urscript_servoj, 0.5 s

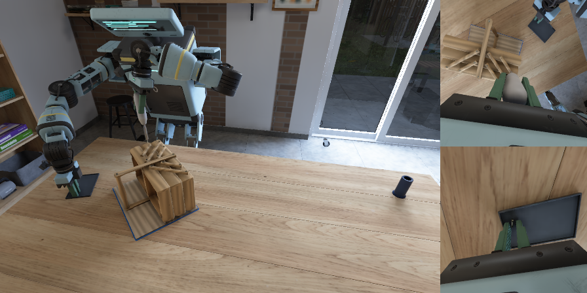R joints 104 17 -107 52 -85 68 -76, 628 -176 775, 0 0 -100, -93 -37 0, 13. L joints 119 32 -69 110 93 -99 38, 464 90 1104, 18 -16 -97, -65 -76 0, 33. Torso joints 426. Base. Camera 1211 565 1468, -82 -18 -54, -21 98 0
servoj([1.8231, 0.2901, -1.8700, 0.9051, -1.4882, 1.1947, -1.3193]) # right
rq_move(225) # right
servoj([2.0786, 0.5531, -1.2122, 1.9221, 1.6245, -1.7227, 0.6708]) # left
rq_move(178) # left
set_torso([0.426])
set_base([0.000, 0.000, 0.0000])

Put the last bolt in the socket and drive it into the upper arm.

servoj([1.8236, 0.2904, -1.8700, 0.9068, -1.4889, 1.1950, -1.3175]) # right
rq_move(232) # right
servoj([2.0801, 0.5527, -1.2112, 1.9211, 1.6264, -1.7242, 0.6707]) # left
rq_move(255) # left
